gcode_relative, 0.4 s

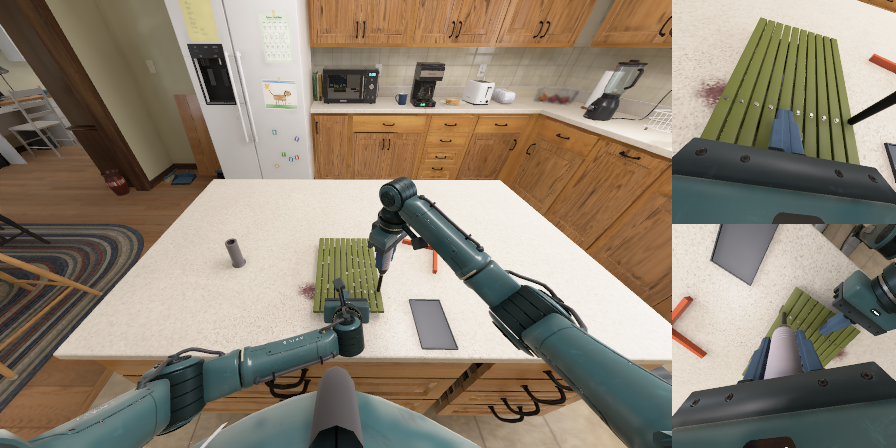R 523 -130 178, 0 0 -100, -71 71 0, 34. L 500 -26 50, 83 0 -56, 0 -100 0, 0. Base. Head 0 39. Camera 113 0 634, 78 0 -63, 0 -100 0

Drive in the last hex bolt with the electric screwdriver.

T1 G91 G1 X0.3 Y-0.8 Z-0.6 A0.0 B0.0 C0.0 S0.3
